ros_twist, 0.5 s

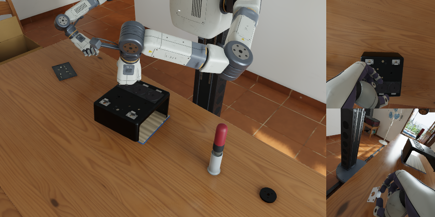R 359 -459 829, -27 3 -96, -11 99 6, 5, tips 17 32 106, 18 60 107, 6 45 63, -10 43 56, -22 42 51. L 568 50 1059, -50 -71 -50, -41 -31 86, 17, tips 15 -24 124, 15 -69 126, 6 -44 74, -10 -40 66, -21 -39 59. Base. Camera 1075 708 1611, -55 -51 -66, -68 74 0

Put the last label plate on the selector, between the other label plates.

right_twist: {linear: {x: 0.055, y: 0.196, z: 0.092}, angular: {x: 0.30, y: -0.48, z: 0.20}}
right_gripper: {position: 0.000}
right_thumb: {thumb_x: 0.002, thumb_y: 0.000, thumb_z: 0.000}
right_index: {index_x: 0.000, index_y: 0.000, index_z: 0.000}
right_middle: {middle_x: 0.000, middle_y: 0.000, middle_z: 0.000}
right_ring: {ring_x: 0.000, ring_y: 0.000, ring_z: 0.000}
right_little: {little_x: 0.000, little_y: 0.000, little_z: 0.000}
left_twist: {linear: {x: -0.041, y: -0.017, z: 0.012}, angular: {x: -0.38, y: -0.61, z: -0.67}}
left_gripper: {position: 0.018}
left_thumb: {thumb_x: 0.000, thumb_y: 0.000, thumb_z: 0.000}
left_index: {index_x: 0.000, index_y: 0.000, index_z: 0.000}
left_middle: {middle_x: 0.000, middle_y: 0.000, middle_z: 0.000}
left_ring: {ring_x: 0.000, ring_y: 0.000, ring_z: 0.000}
left_little: {little_x: 0.000, little_y: 0.000, little_z: 0.000}
cmd_vel: {linear: {x: 0.000, y: 0.000}, angular: {z: 0.000}}
